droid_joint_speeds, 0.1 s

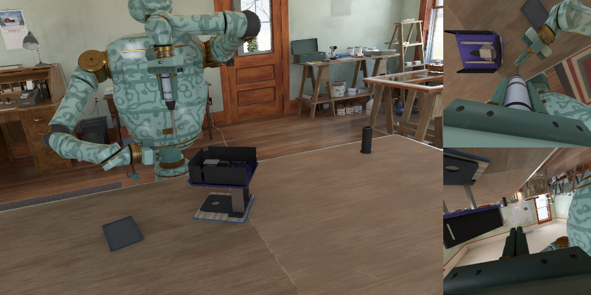R joints 42 34 -58 92 148 -70 111, 396 -10 184, -26 95 -16, -96 -26 0, 2. L joints 114 14 -88 102 143 -111 80, 394 -1 367, 1 -2 -100, -70 -71 1, 36. Torso joints 344. Base. Camera 1404 -89 537, -91 22 -34, 27 96 -9

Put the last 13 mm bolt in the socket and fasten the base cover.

[0.00, 0.00, 0.00, 0.00, 0.00, 0.00, 0.00, 1.00, -0.12, 0.03, -0.04, 0.05, -0.16, 0.06, -0.03, 0.76, 0.000, 0.000, 0.000, 0.00]
